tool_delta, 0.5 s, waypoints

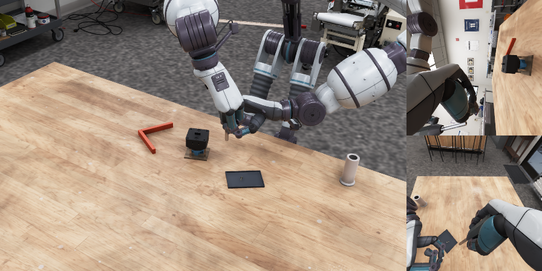R 78 640 1037, 6 90 44, 45 37 -82, 25, tips 22 33 153, 34 79 155, 9 79 154. L 88 760 1158, -75 44 -50, 66 43 -61, 0, tips 25 -51 133, 28 -66 135, 9 -55 83. Base. Camera 1699, 1 56 83, 100 -3 0

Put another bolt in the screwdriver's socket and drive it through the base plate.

R527456510500498458486t503533489i497482494m498485494 L500499500500500500501t500497499i500502500m500500500 B500500500
